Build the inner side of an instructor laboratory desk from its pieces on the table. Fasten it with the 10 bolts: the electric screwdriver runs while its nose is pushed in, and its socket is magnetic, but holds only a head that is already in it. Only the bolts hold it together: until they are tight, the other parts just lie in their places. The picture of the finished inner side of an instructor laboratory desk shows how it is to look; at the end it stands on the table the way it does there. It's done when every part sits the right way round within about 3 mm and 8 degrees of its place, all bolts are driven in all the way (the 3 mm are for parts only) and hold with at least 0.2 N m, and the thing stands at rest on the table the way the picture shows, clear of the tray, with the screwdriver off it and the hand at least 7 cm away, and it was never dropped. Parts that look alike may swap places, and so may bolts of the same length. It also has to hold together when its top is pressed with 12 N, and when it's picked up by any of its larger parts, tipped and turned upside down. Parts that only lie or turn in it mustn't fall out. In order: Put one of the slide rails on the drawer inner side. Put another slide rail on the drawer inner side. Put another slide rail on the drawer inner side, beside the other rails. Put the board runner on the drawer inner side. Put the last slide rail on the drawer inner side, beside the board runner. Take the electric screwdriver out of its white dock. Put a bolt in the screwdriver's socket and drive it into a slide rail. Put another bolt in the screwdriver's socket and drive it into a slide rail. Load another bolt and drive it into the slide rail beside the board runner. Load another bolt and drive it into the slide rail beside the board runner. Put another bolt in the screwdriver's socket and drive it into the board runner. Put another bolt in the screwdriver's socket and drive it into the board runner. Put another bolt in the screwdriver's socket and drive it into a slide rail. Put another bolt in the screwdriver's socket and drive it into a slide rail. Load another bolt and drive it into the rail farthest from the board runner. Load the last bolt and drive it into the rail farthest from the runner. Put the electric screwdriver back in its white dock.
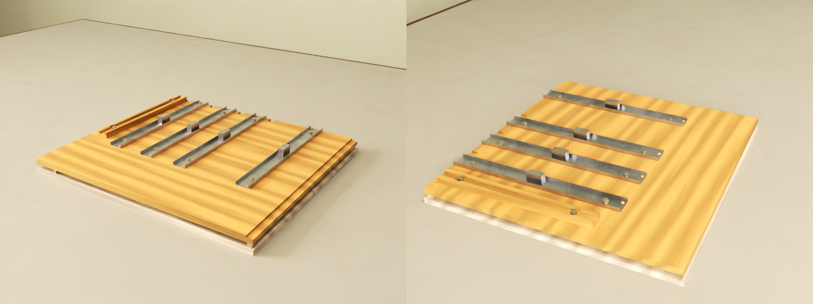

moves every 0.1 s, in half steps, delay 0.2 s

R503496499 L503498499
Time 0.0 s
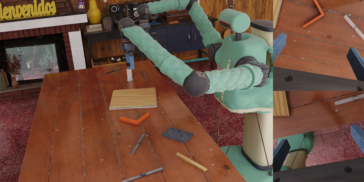C523 R504637817500600500479500598110e604588896 L482632661501600501520500402110e560631577

R503496499
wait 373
R503498499
hold
Re486486497 Le496498501
hold
Re483478500 L503498497e497492497
Re483476500
Re483470500 L503496499
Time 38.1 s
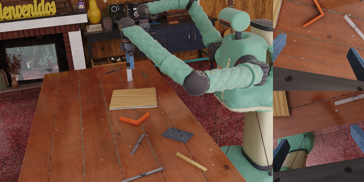C523 R504637817500600500479500598110e604587897 L482631661501600501520500402110e560630577

R504500499e482476502 Le496490499
Re482472502 Le496488499
Re480470502 L503498499e497486497
Re481470500 Le497486497
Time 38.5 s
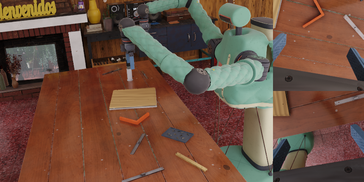C523 R504638818500600500479500598110e602583898 L482632661501600500520500402110e561626575

Re481468500 Le497484497
Re479466499 Le497482497
Re478466501 Le497482497
Re478466501 Le496484499
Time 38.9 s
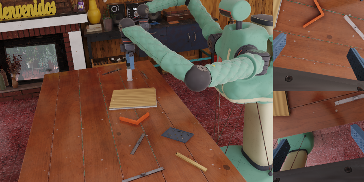C523 R504638818500600500479500598110e601577900 L482632661501600501520500402110e562622573

Re479466499 Le496484499
Re480466497 Le498482499
Re480466497 Le498484499
Re478468497 Le496486501
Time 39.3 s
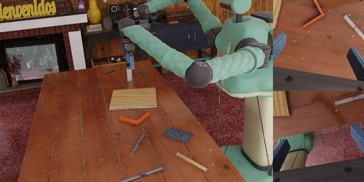C523 R504638818500600500480500598110e599571901 L482632661501600500520500402110e562617571

Re478470497 L503496497e496486501
Re480472497
hold
Re481476493 Le494490504
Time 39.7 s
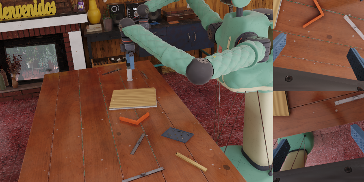C523 R504638817500600500479500598110e597566902 L482632661501600500520500402110e563613570

R503494499
Re481478493 L503492499
hold
hold
